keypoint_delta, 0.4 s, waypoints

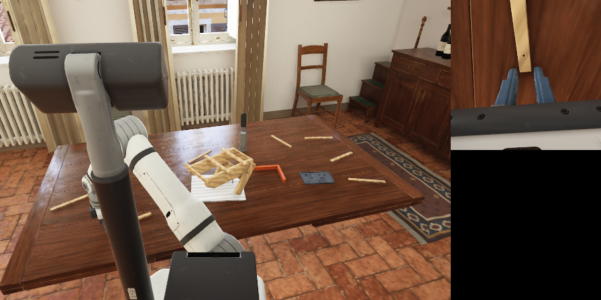R -468 860 866, 0 100 0, 51 0 -86, 22. Base. Camera 874, 0 50 86, 100 0 0

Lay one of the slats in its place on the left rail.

R499496500498501505504501495
